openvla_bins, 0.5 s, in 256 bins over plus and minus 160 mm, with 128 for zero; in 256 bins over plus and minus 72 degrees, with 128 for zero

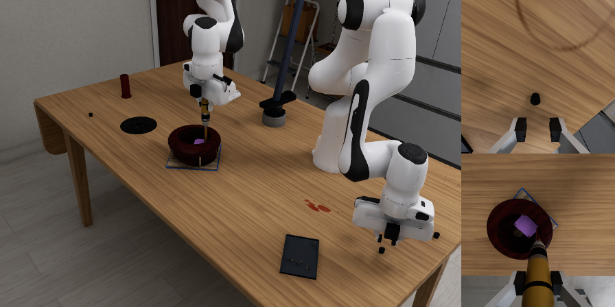R -85 -165 1449, -3 85 53, 66 41 -62, 30. L 427 235 1161, -2 85 53, 95 19 -26, 28. Camera 859, 3 -85 -53

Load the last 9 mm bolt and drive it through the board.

130 127 130 128 128 128 0 128 128 128 128 128 128 88
